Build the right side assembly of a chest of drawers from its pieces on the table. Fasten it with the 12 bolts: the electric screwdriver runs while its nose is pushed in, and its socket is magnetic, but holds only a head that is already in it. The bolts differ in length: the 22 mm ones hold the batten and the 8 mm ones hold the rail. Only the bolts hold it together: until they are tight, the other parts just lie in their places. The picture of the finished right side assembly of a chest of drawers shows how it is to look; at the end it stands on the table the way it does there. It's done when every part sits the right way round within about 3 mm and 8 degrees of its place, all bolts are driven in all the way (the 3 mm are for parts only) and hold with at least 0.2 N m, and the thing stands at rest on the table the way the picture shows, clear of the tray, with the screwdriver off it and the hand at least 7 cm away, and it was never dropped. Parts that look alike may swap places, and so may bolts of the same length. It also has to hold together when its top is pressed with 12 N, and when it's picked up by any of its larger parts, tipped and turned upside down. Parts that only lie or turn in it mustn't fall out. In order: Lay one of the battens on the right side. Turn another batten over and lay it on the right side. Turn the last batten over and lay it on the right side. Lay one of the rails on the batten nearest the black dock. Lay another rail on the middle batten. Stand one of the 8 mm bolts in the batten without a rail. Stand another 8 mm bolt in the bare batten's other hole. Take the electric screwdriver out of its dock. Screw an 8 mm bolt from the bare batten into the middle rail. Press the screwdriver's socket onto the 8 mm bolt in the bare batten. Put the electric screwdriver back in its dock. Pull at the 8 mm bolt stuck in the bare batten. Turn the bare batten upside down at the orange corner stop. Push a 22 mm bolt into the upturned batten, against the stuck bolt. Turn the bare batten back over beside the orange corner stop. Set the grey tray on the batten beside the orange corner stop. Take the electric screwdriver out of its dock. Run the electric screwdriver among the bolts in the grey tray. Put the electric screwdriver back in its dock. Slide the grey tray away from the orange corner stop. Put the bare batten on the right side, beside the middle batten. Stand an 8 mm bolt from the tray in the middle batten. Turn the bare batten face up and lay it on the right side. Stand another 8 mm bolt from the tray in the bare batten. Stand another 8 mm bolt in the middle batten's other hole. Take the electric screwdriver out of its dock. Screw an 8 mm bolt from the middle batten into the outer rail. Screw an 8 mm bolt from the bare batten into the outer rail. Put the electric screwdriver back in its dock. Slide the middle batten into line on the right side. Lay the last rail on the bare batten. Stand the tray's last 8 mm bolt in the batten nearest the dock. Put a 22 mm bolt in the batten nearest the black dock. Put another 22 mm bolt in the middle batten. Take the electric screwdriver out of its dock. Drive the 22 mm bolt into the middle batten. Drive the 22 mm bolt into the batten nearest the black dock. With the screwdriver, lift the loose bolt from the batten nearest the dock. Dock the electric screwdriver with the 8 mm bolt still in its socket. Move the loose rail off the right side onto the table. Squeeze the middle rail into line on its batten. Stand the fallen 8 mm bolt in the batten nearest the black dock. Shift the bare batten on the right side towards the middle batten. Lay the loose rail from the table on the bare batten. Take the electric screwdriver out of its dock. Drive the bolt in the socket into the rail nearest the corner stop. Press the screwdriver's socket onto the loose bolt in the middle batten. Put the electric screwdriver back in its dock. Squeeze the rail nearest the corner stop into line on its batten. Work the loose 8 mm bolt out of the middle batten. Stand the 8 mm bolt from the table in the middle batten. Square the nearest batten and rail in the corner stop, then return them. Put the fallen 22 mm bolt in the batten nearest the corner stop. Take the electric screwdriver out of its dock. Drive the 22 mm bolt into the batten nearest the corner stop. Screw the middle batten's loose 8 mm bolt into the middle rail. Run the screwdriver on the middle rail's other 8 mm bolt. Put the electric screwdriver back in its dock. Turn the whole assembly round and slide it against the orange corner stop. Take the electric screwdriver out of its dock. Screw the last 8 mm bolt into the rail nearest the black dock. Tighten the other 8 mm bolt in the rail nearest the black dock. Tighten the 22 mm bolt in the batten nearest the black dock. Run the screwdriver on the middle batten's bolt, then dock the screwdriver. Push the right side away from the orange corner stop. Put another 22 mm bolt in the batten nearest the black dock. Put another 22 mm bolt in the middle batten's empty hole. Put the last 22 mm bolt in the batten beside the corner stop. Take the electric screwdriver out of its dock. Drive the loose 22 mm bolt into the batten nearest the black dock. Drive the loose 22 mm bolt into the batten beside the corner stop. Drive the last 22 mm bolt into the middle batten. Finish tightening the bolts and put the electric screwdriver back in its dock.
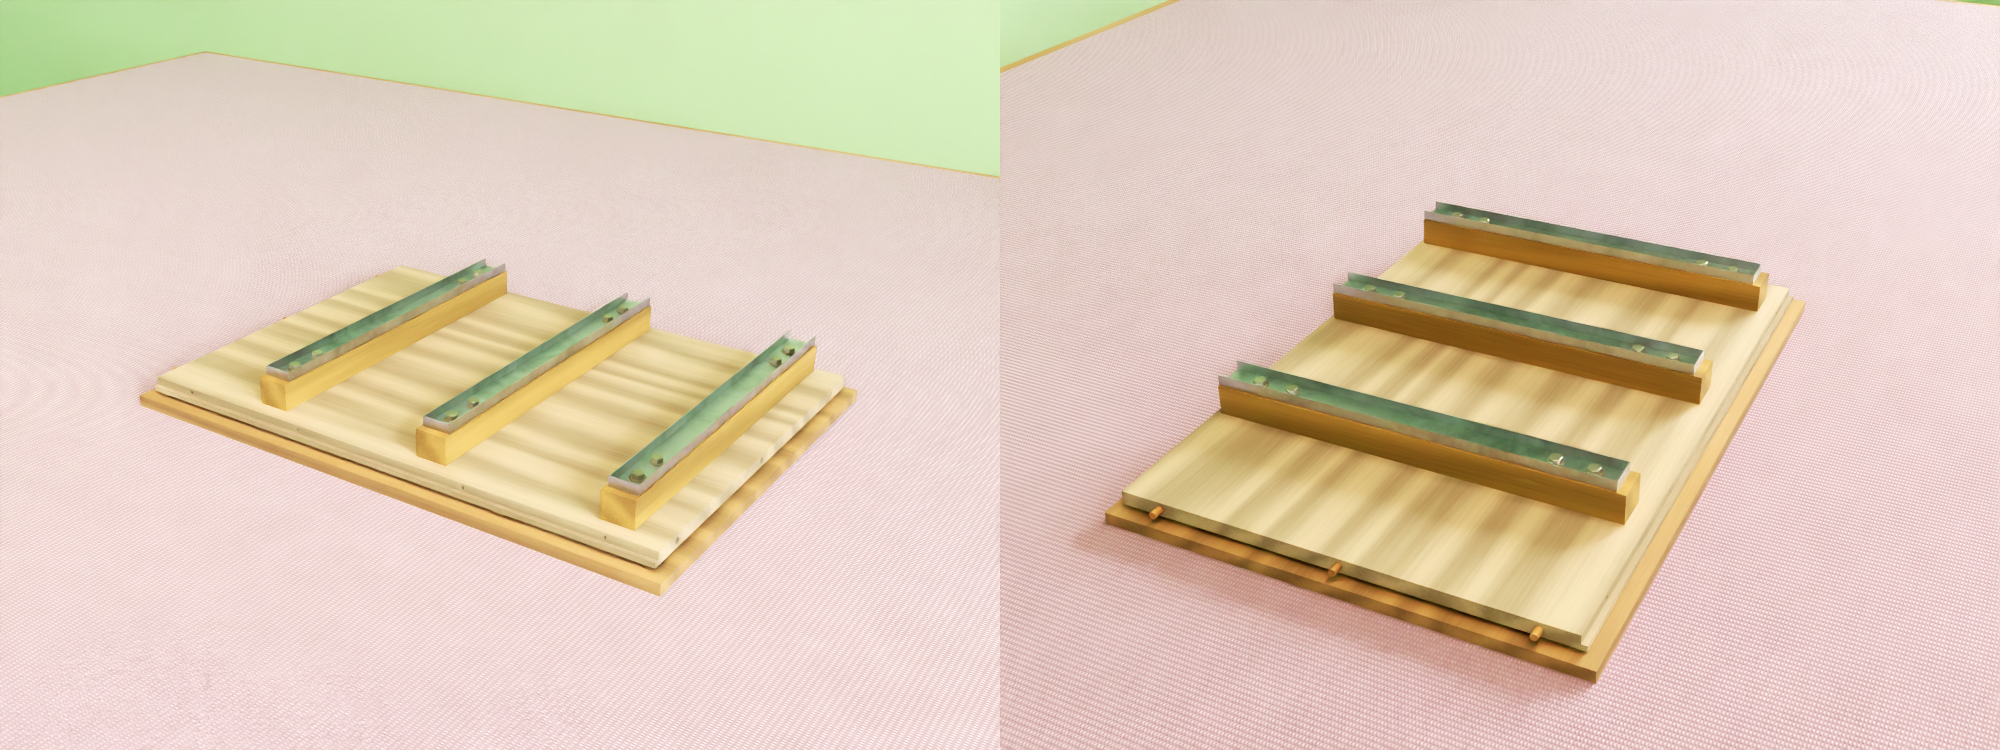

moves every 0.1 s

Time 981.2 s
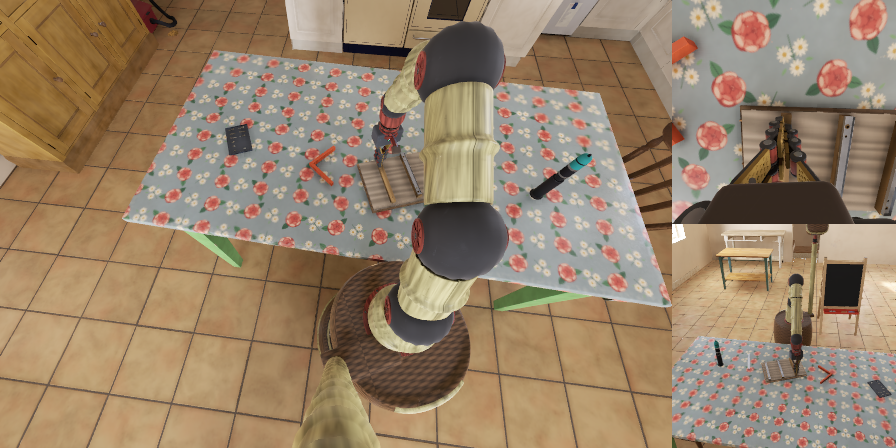C566 R542706408500600504595499530000e542561333

hold
hold
hold
hold
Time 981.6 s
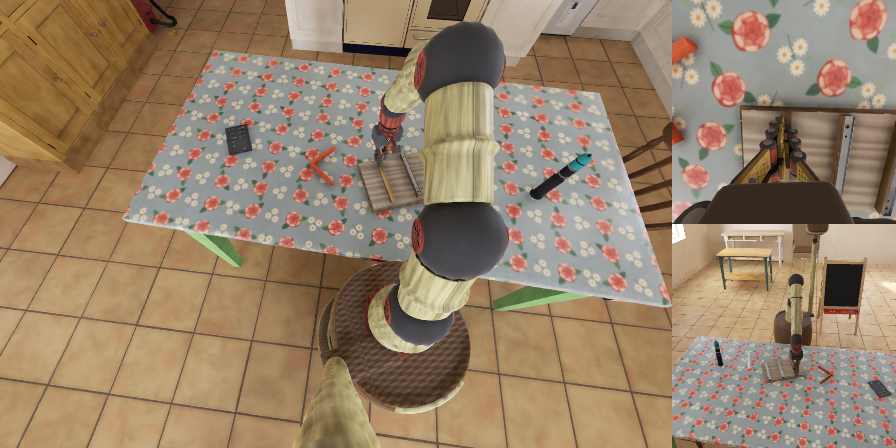C566 R542706408500600504595499530000e542561333

hold
hold
hold
hold
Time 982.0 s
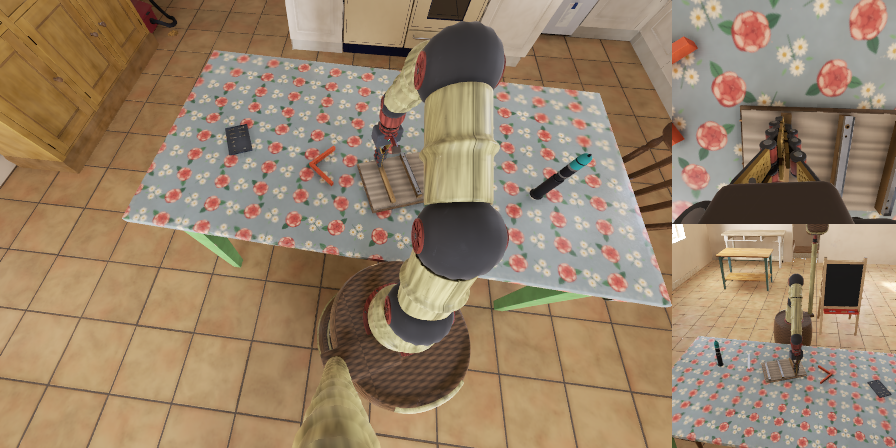C566 R542706408500600504595499530000e542561333

hold
hold
hold
hold
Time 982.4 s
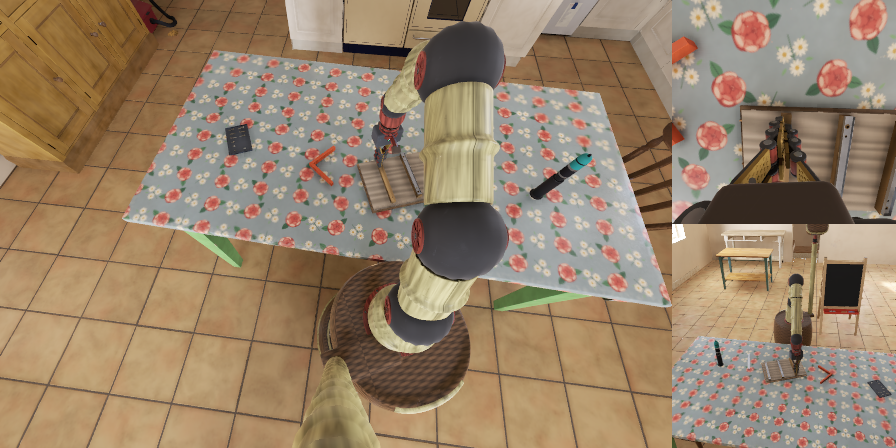C566 R542706408500600504595499530000e542561333

hold
hold
hold
hold
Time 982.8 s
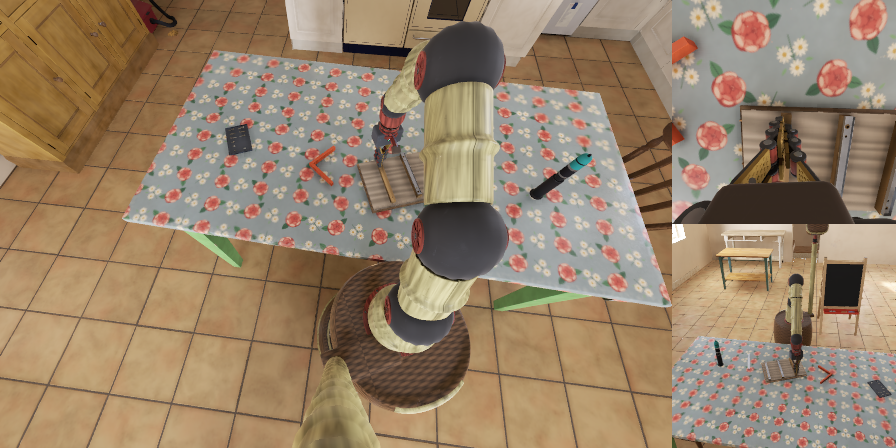C566 R542706408500600504595499530000e542561333

hold
hold
hold
hold
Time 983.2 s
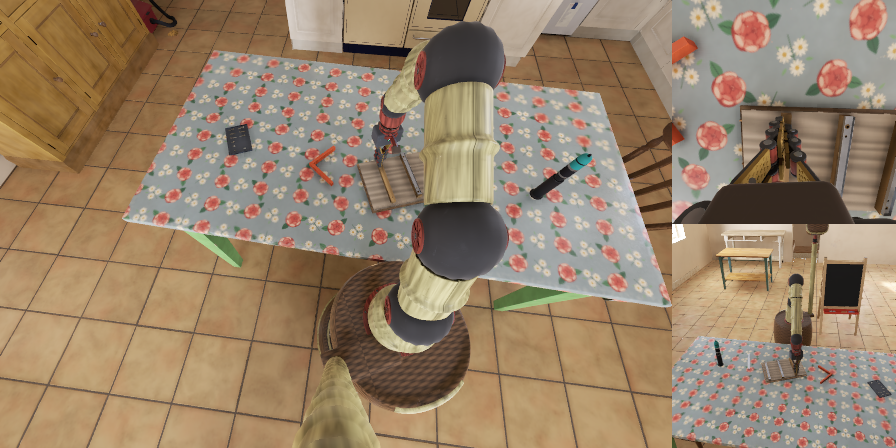C566 R542706408500600504595499530000e542561333

hold
hold
hold
hold
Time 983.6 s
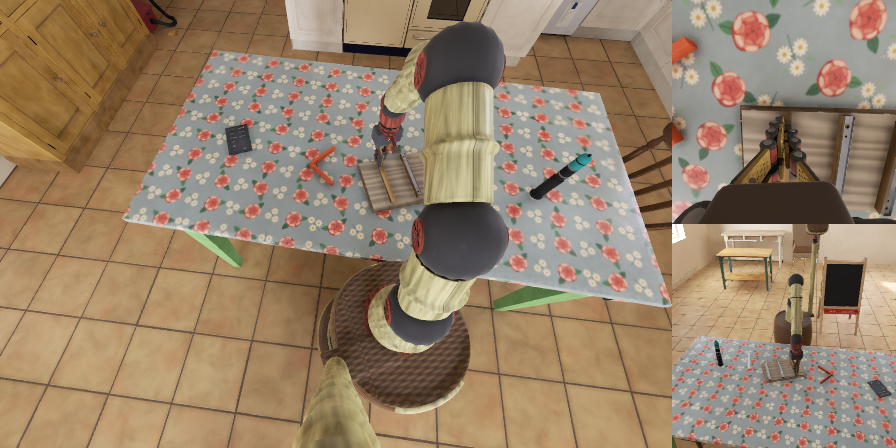C566 R542706408500600504595499530000e542561333

hold
hold
hold
hold
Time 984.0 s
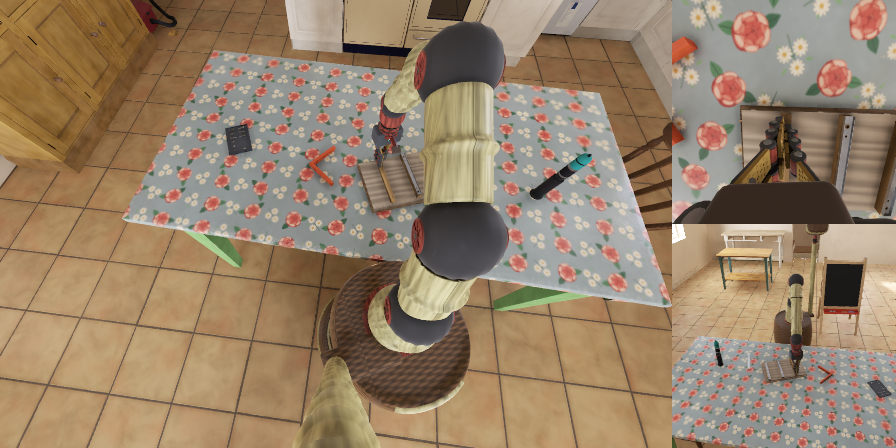C566 R542706408500600504595499530000e542561333

hold
hold
hold
hold
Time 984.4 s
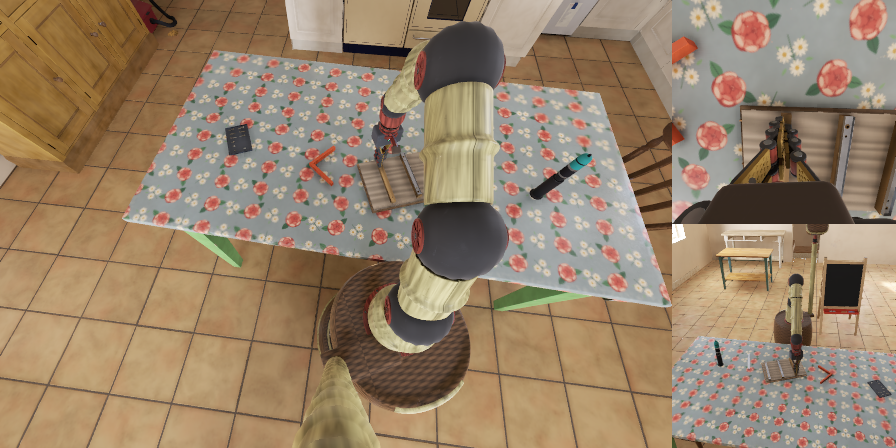C566 R542706408500600504595499530000e542561333

hold
hold
hold
hold
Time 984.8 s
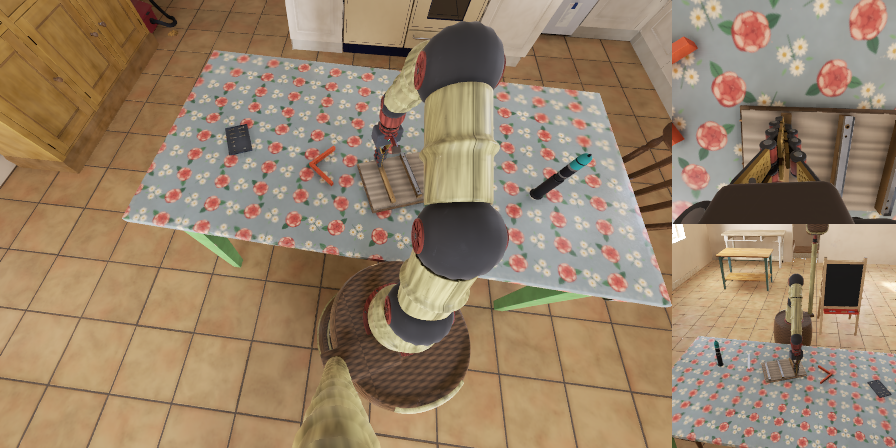C566 R542706408500600504595499530000e542561333

hold
hold
hold
hold
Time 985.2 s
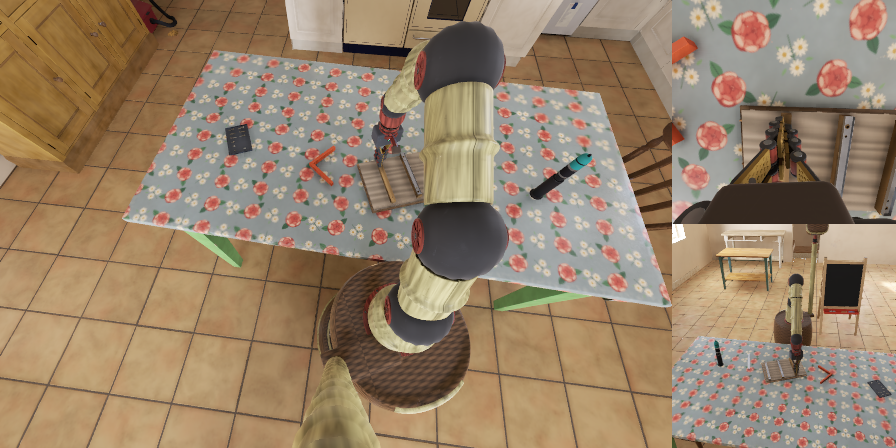C566 R542706408500600504595499530000e542561333

hold
hold
hold
hold
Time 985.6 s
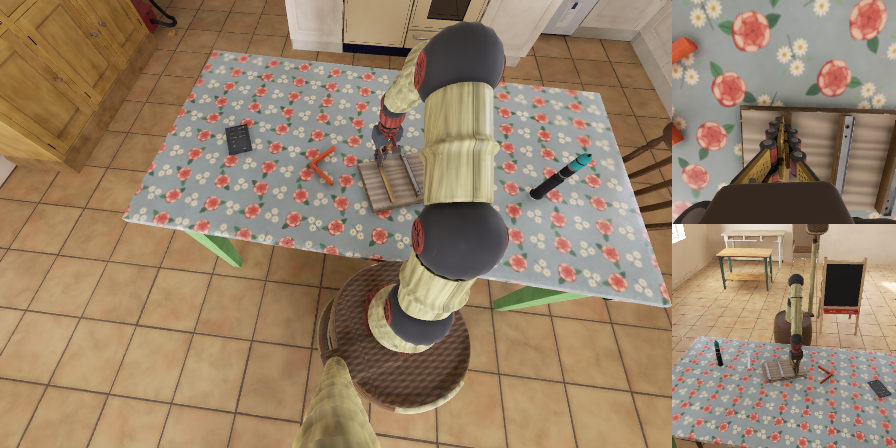C566 R542706408500600504595499530000e542561333

hold
hold
hold
hold
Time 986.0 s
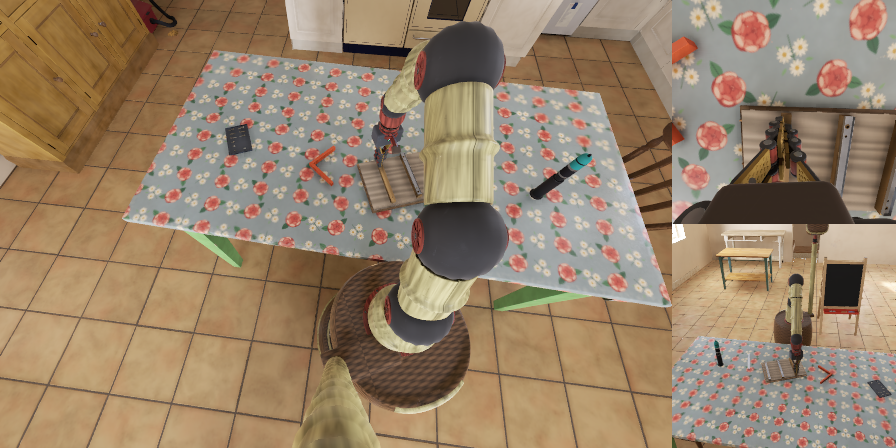C566 R542706408500600504595499530000e542561333

hold
hold
hold
hold
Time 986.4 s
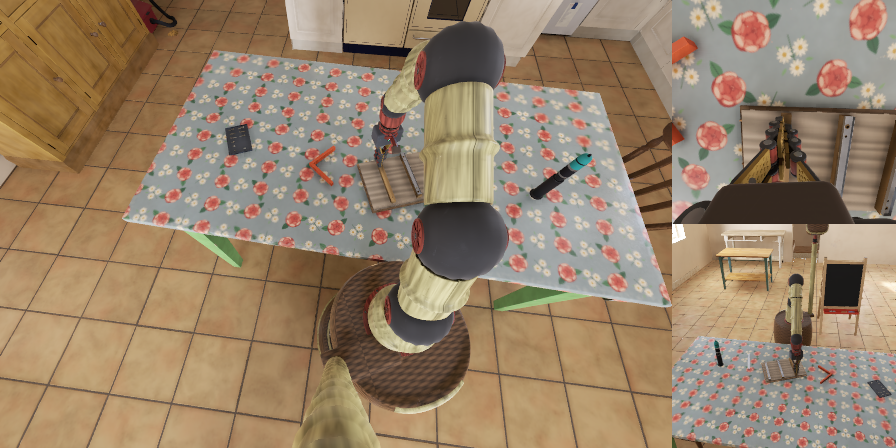C566 R542706408500600505595499530000e542561333

hold
hold
hold
hold
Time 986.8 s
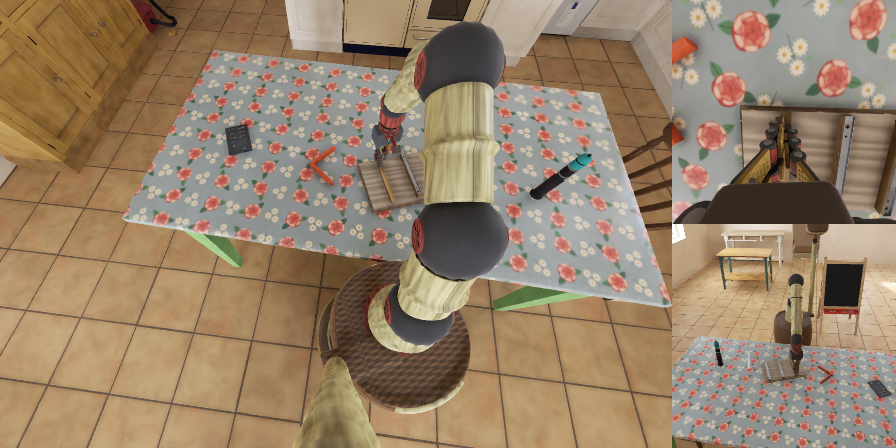C566 R542706408500600505595499530000e542561333

hold
hold
R500499499
hold
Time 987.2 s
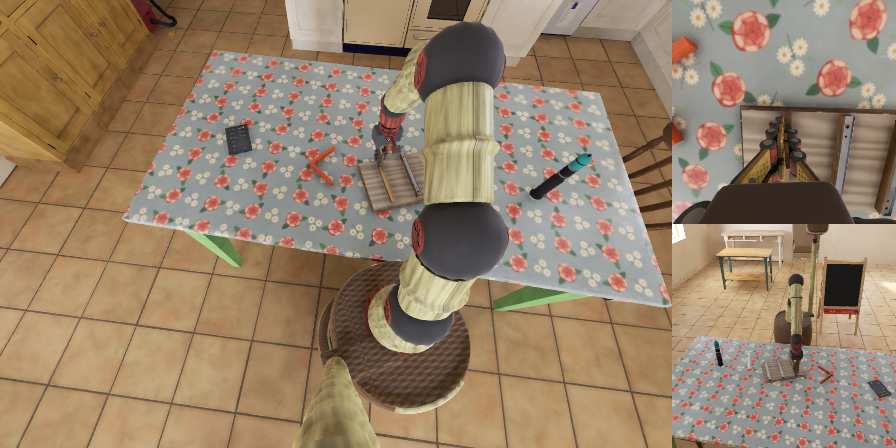C566 R542706408500600504595499530000e542561333

R500498499
hold
R500497498
hold
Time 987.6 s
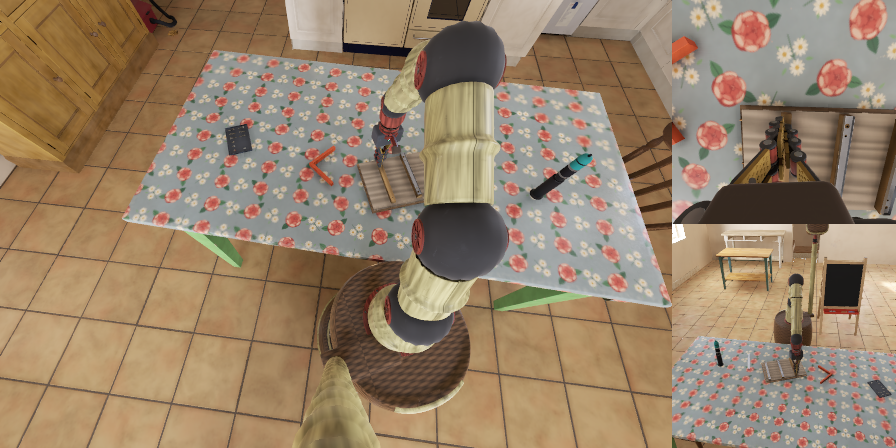C566 R542706408500600504595499530000e542560333

R500497499
R500499499
hold
hold
